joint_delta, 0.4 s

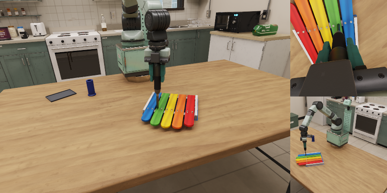R joints 17 45 19 95 -19 44 45, 519 -71 179, -1 0 -100, -57 -82 0, 34. Camera 1168 -337 431, -86 28 -43, 32 95 -4

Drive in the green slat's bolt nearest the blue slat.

R498505497502498493502490
